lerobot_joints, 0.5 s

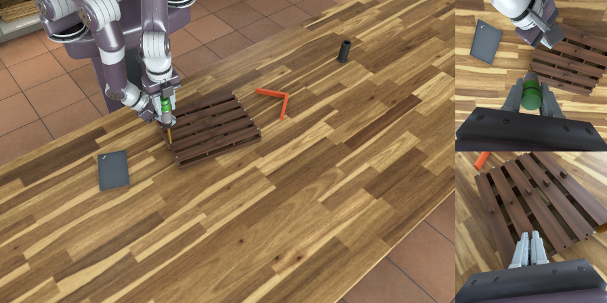R joints -17 31 79 81 140 50 -11, 318 6 61, 29 61 -74, 91 -42 1, 8. L joints -33 36 16 92 2 38 32, 414 -41 231, -3 0 -100, -1 100 0, 33. Torso joints 788. Base. Camera 1205 -315 1022, -54 34 -77, 52 85 1
{"right_j1.pos": -17.3, "right_j2.pos": 31.4, "right_j3.pos": 78.8, "right_j4.pos": 81.0, "right_j5.pos": 140.0, "right_j6.pos": 50.5, "right_j7.pos": -11.3, "right_grip.pos": 9, "left_j1.pos": -32.5, "left_j2.pos": 35.5, "left_j3.pos": 16.1, "left_j4.pos": 91.9, "left_j5.pos": 1.5, "left_j6.pos": 38.2, "left_j7.pos": 31.6, "left_grip.pos": 35, "t1.pos": 787.8, "forward.pos": 0.0, "left.pos": 0.0, "turn_left.pos": 0.0}

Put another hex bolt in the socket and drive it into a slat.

{"right_j1.pos": -17.6, "right_j2.pos": 31.9, "right_j3.pos": 78.7, "right_j4.pos": 80.5, "right_j5.pos": 140.1, "right_j6.pos": 50.3, "right_j7.pos": -11.2, "right_grip.pos": 10, "left_j1.pos": -32.5, "left_j2.pos": 36.2, "left_j3.pos": 16.6, "left_j4.pos": 91.8, "left_j5.pos": 1.6, "left_j6.pos": 37.2, "left_j7.pos": 31.5, "left_grip.pos": 0, "t1.pos": 787.6, "forward.pos": 0.0, "left.pos": -0.1, "turn_left.pos": 0.0}
